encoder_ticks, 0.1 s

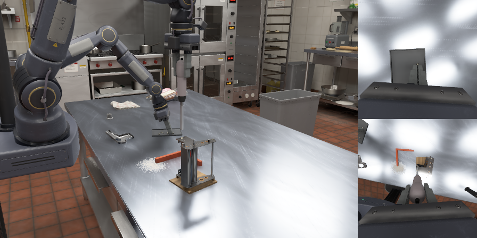R joints -7 20 -5 82 -18 78 -13, 484 -262 374, 0 0 -100, 32 -95 0, 35. L joints 4 69 -2 71 -16 23 -22, 640 170 18, 29 -16 -94, -48 -88 0, 2. Torso joints 566. Base. Camera 33 -1149 529, 43 86 -30, 89 -45 0
1966,2278,1989,2987,1840,2940,1905,35,2092,2832,2020,2857,1861,2311,1797,2,566,0,0,2048

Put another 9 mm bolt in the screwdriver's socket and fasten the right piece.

1965,2278,1989,2986,1840,2941,1905,0,2092,2834,2020,2856,1861,2311,1797,0,566,0,0,2048
